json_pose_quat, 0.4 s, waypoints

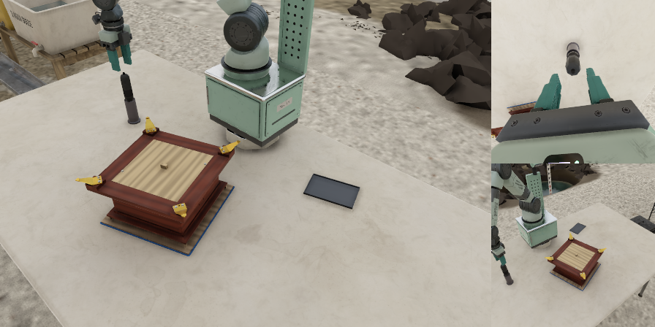R 241 -380 992, 0 0 -100, -97 -25 0, 46. Camera 862 762 1583, -56 -52 -64, -68 73 0
{"arm": {"position": [0.241, -0.380, 0.992], "rotation": [0.001, 0.792, -0.611, -0.001], "gripper": 0.046}}

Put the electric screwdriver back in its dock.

{"arm": {"position": [0.241, -0.380, 0.994], "rotation": [0.000, 0.792, -0.610, -0.001]}}
